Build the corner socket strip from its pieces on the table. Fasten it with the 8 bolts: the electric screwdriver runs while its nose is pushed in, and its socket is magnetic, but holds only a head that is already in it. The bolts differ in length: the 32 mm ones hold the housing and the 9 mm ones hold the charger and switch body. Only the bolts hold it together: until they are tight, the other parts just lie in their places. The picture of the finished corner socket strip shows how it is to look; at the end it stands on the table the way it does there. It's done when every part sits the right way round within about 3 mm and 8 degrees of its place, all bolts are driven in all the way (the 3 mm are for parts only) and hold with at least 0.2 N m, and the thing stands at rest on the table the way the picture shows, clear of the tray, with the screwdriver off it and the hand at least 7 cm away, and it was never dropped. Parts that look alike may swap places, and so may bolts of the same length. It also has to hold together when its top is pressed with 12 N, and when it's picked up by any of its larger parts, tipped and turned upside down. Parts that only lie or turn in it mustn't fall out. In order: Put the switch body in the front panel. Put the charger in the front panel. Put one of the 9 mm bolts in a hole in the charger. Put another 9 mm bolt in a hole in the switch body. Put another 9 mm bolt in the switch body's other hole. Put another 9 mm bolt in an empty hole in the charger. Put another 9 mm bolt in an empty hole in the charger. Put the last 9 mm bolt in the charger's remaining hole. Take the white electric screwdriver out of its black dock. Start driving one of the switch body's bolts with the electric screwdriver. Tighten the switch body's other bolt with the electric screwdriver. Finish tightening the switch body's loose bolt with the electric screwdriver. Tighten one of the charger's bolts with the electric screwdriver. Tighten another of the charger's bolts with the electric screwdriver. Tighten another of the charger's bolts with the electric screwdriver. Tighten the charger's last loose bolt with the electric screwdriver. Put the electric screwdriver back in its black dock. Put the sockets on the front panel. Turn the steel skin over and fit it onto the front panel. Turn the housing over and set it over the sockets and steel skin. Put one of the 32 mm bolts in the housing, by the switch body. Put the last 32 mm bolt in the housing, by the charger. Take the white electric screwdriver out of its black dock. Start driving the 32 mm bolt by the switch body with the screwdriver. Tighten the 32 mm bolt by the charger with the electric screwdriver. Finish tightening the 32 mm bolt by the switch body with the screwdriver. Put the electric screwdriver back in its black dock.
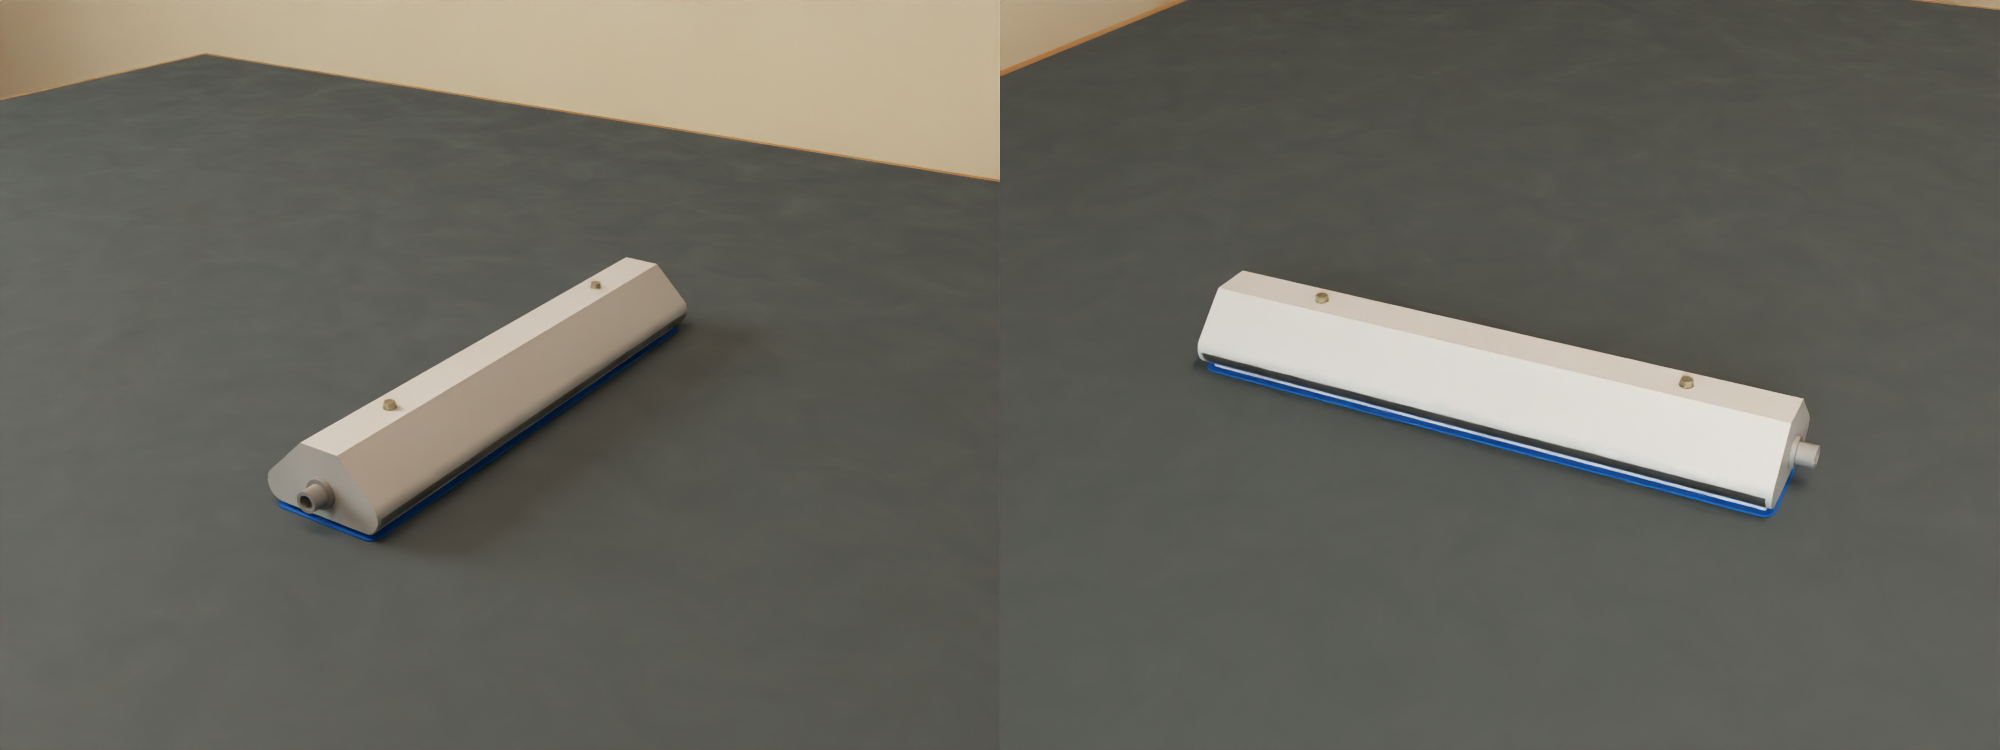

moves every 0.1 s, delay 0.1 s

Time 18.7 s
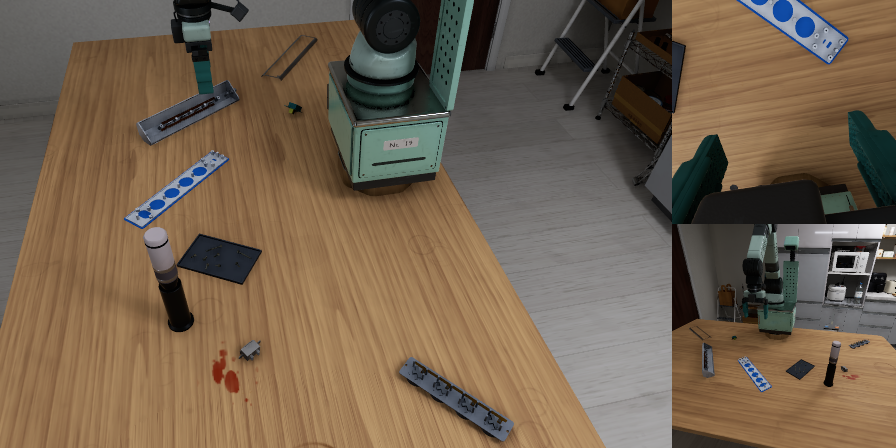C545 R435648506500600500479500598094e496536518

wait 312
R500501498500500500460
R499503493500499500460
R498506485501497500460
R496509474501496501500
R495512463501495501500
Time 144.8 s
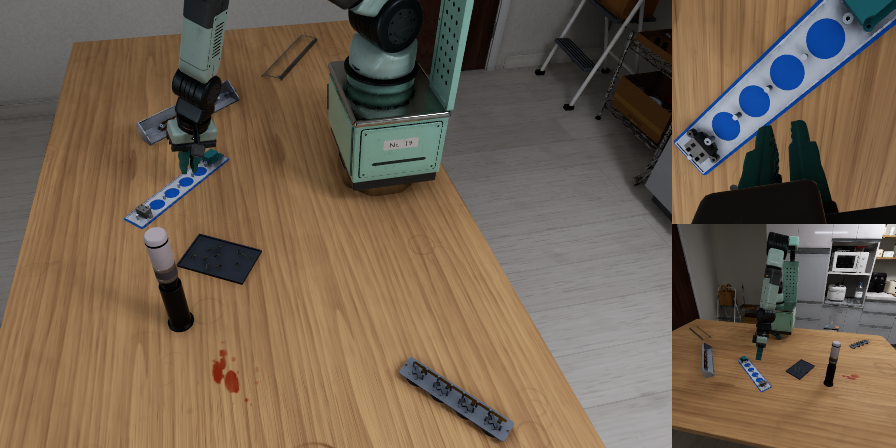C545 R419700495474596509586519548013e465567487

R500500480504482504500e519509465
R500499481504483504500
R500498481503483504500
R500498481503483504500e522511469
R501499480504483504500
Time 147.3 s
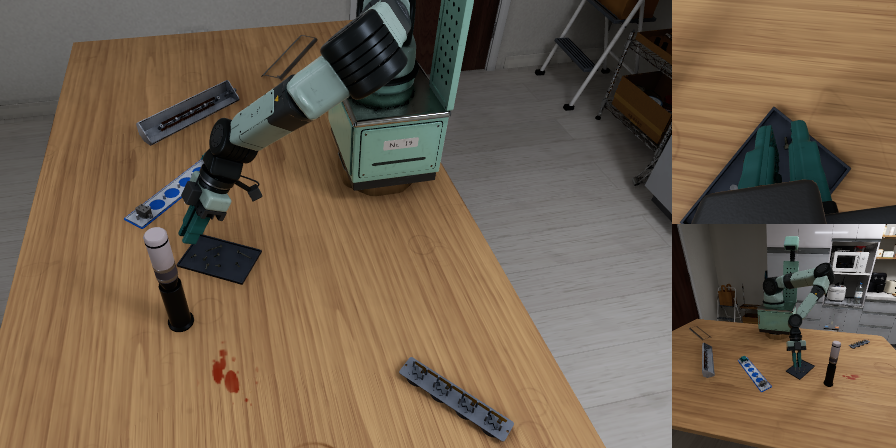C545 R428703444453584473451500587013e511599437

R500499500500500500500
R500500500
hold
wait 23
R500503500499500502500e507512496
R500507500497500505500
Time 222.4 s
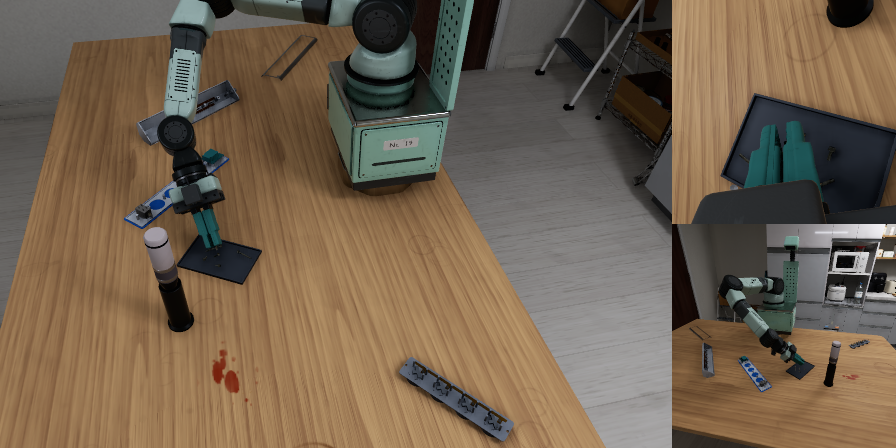C545 R441705441532566432406529484006e438614542

R484497507507514492500
R484497507508514492500
R485498506508514492500
R485498507508514492500
R485499507508514491500
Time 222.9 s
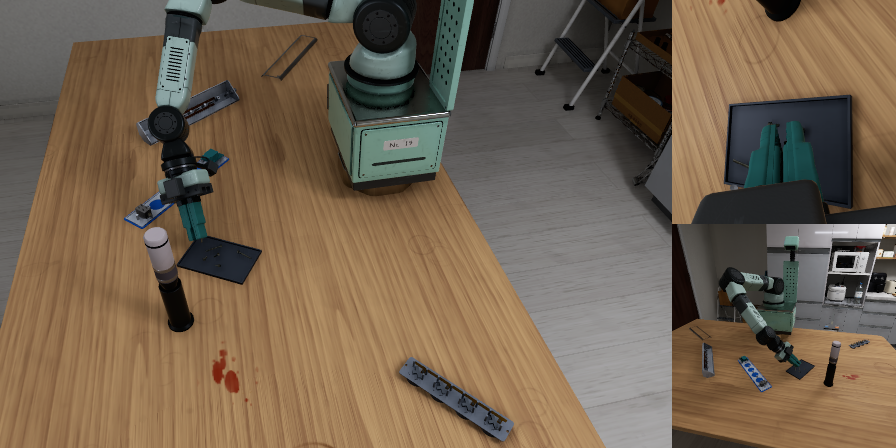C545 R432703445524571434411544514006e439606539

R485498508508515491500
R485499509508515492500
R486499508507514492500
R486500508507514492500
R486500509508514492500
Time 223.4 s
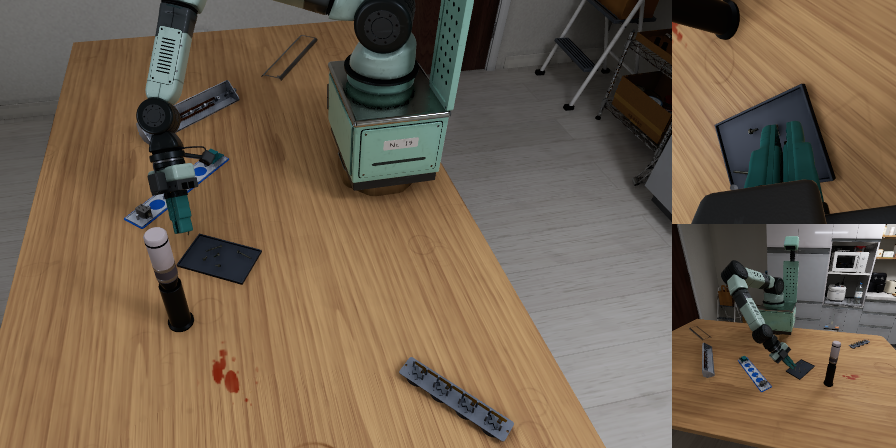C545 R425703449519576438427553543006e440598535

R485499509508514492500
R485499510508514492500
R486499510508514492500
R486500510508514492500
R486501510508514491500
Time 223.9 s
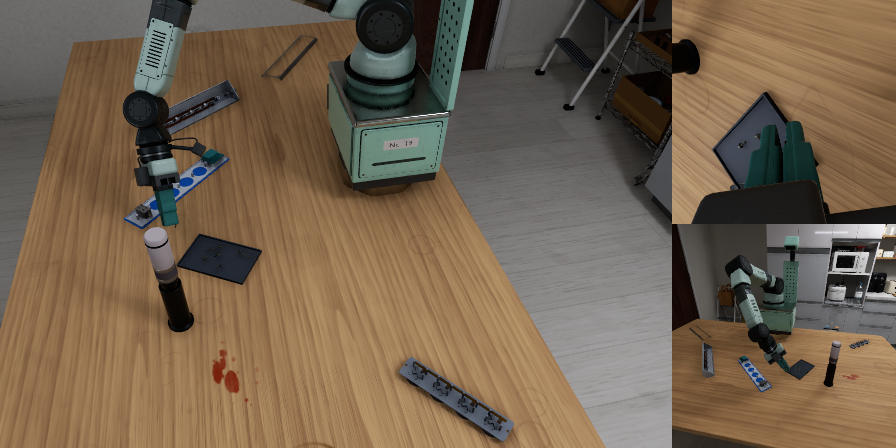C545 R417702454516582445450554568006e441592528

R486501510507514492500
R486500511508515492500
R486500511508515492500
R486500511508514492500
R486500511508514492500
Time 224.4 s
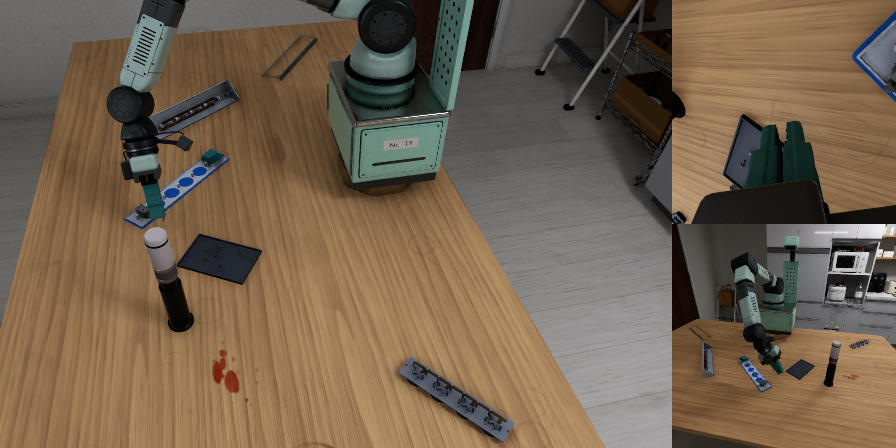C545 R409702460515587453480549585006e442589520

R487500510508514491500
R487501510507514491500
R487503511508514492500
R488503512508514492500
R489503512508514492500
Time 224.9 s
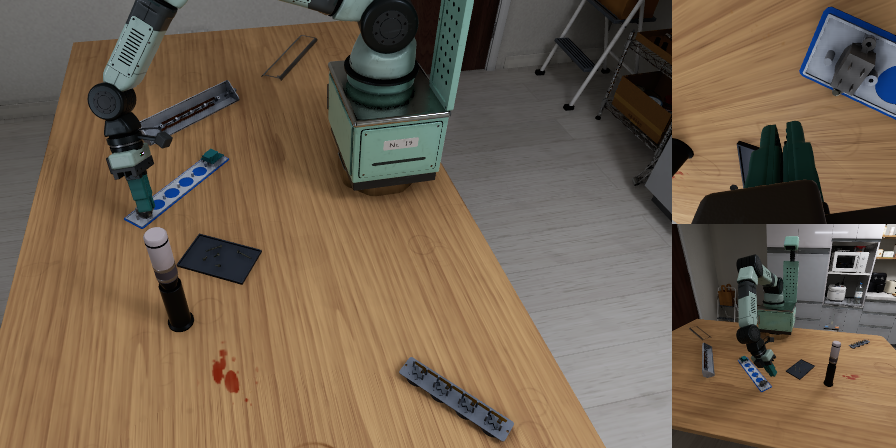C545 R402703466518590462510537592006e442591513

R489503513508515492500
R488503513508515492500
R488503514507514492500
R488503514507514492500
R488503514508514492500
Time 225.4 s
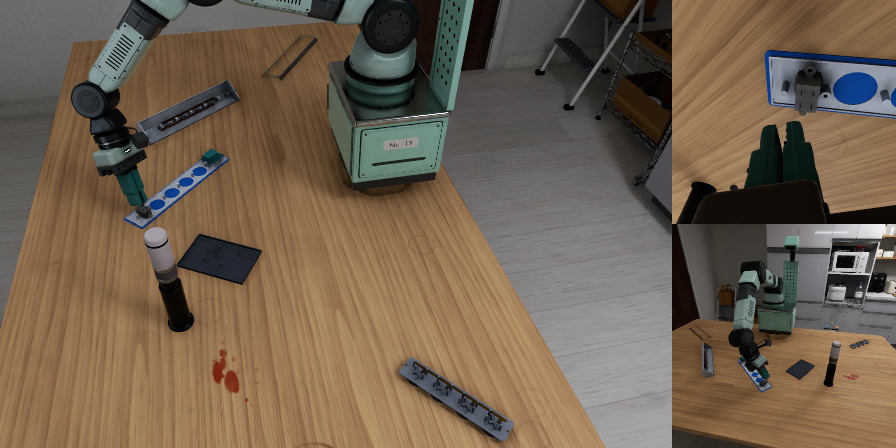C545 R396704473523592469540520589006e441596509

R488503513508514492500
R489504513507514492500
R490507512506512493500
R492511509505509494500
R495514504503505497500
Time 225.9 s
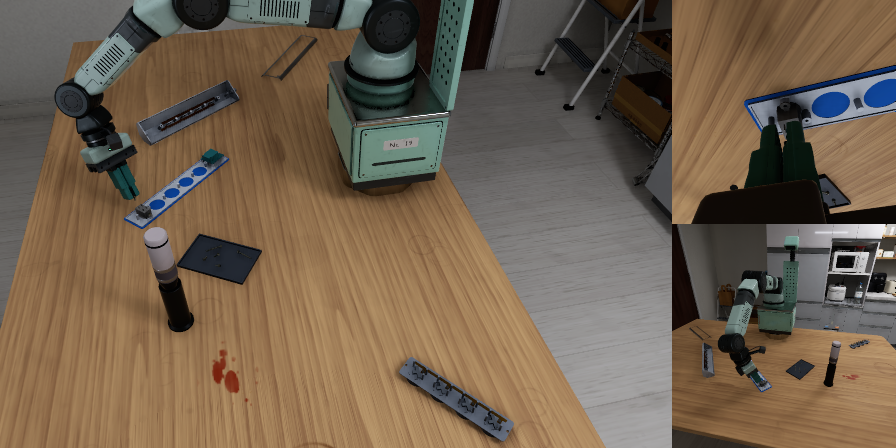C545 R390706480530592474563501578006e439607507

R498514501
R499509500
hold
hold
hold
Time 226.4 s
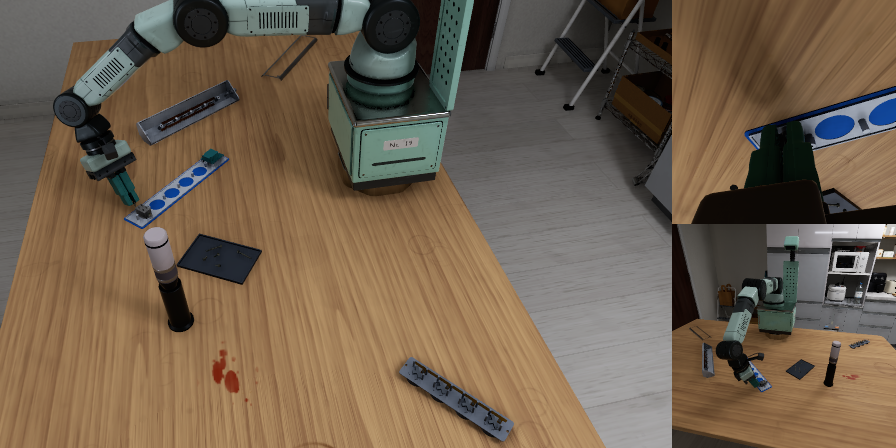C545 R389712481531592476566498575006e438614507

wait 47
R501502500
R502504500
R502504500
hold
hold
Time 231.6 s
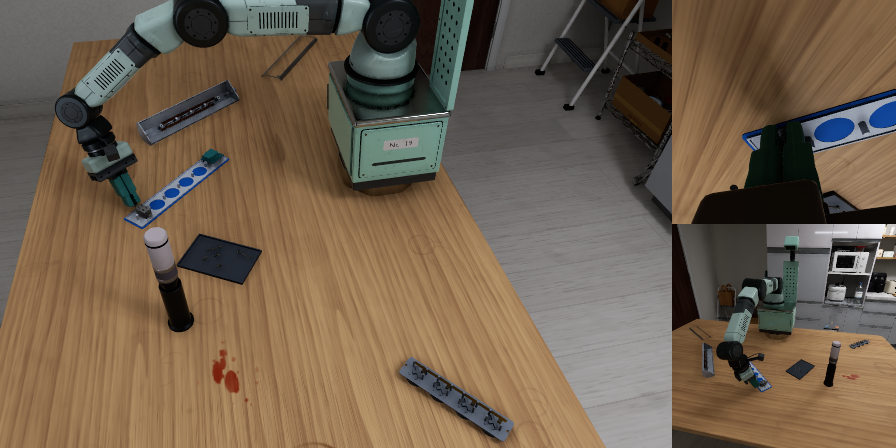C545 R389713481531592476566498575006e438614507

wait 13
R500501500
R500503500
R500504500
R500504500
hold
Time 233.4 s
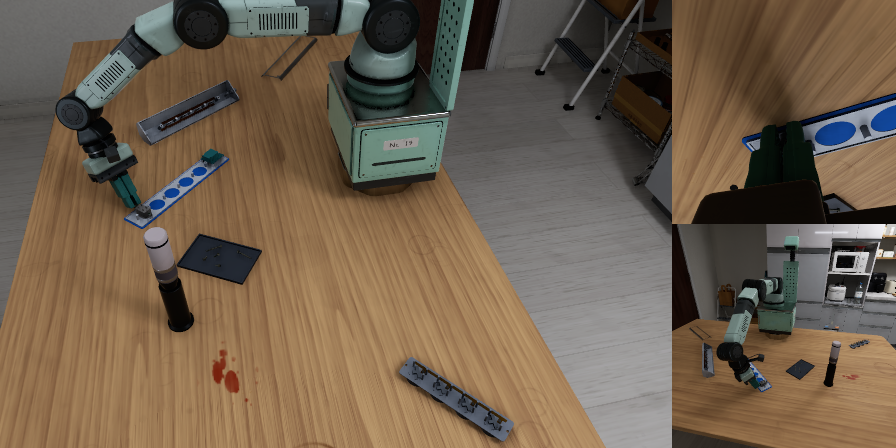C545 R389714481531592475566498575006e438615507

hold
hold
hold
hold
hold
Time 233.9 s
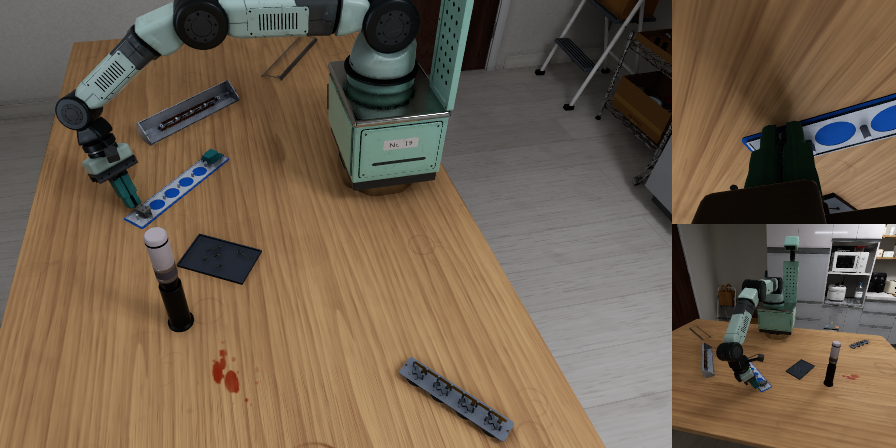C545 R389714481531592475566498575006e438615507

hold
hold
hold
hold
hold
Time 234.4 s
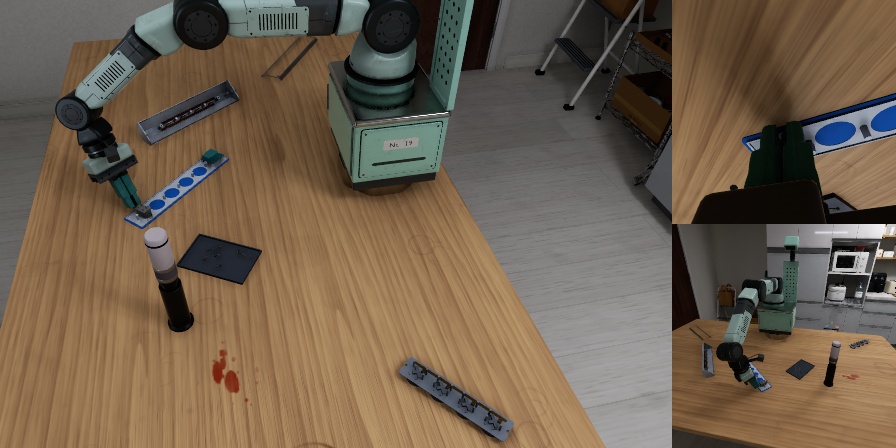C545 R389714481531592475566498575006e438615507

hold
hold
hold
hold
hold
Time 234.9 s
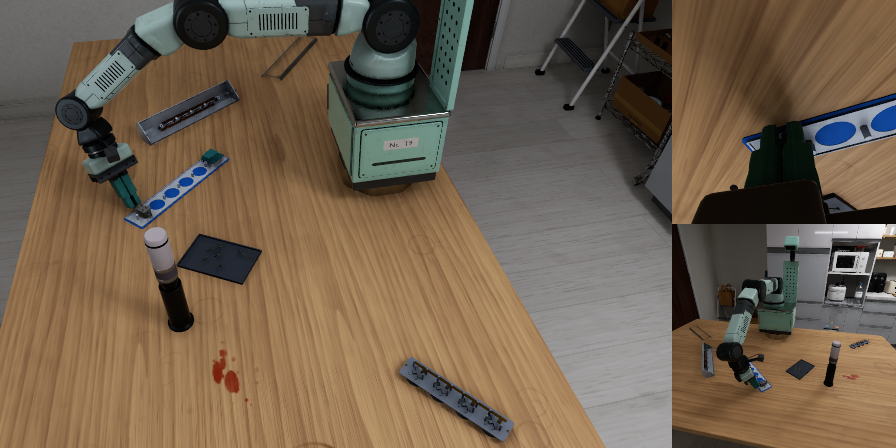C545 R389714481531592475566498575006e438615507

R500502500
R500498500
R500495500
hold
hold
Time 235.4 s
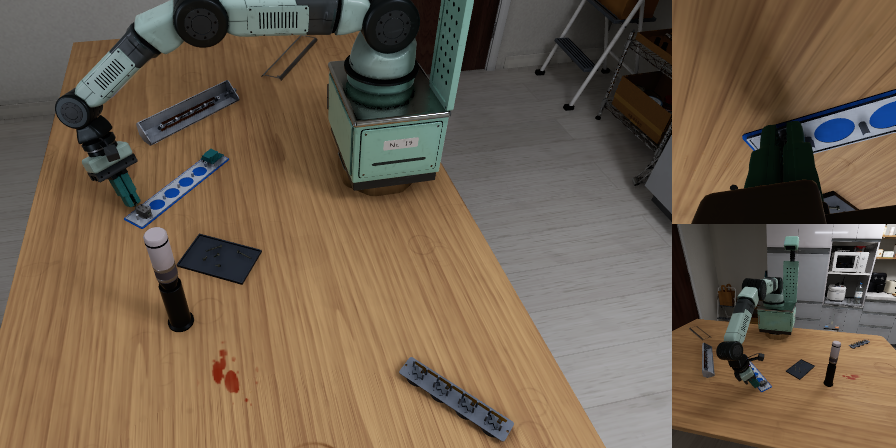C545 R389713481531592475566498575006e438614507

hold
hold
hold
hold
hold
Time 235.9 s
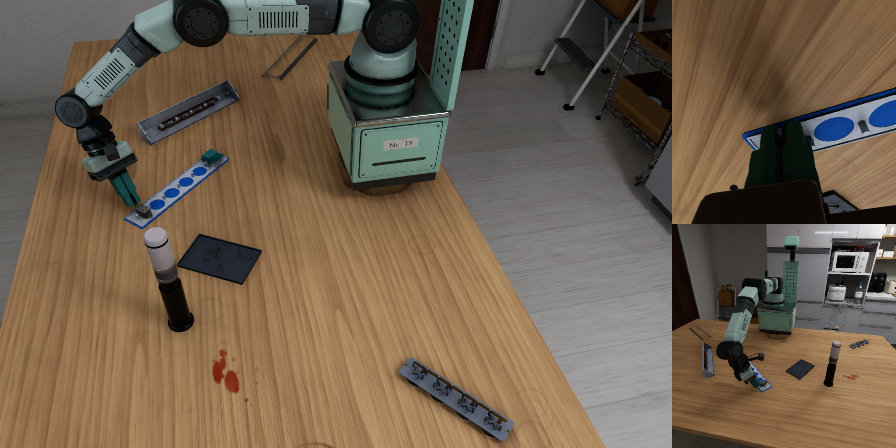C545 R389712481531592476566498575006e438614507

hold
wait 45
R500501500500499499500
R500501500501498498500
R500501500501498498500e499510503
R500501500
